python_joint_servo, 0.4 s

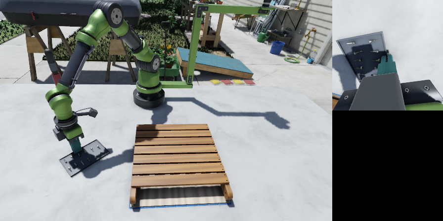R joints 35 38 -2 99 -11 49 -5, 357 -269 16, 1 0 -100, -73 -68 0, 3. Camera 838 10 551, -80 8 -60, 7 100 5
arm.servo_j([0.617, 0.667, -0.038, 1.727, -0.191, 0.861, -0.079])
arm.gripper.move(0.003)

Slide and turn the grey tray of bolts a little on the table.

arm.servo_j([0.617, 0.669, -0.035, 1.728, -0.198, 0.867, -0.094])
arm.gripper.move(0.018)
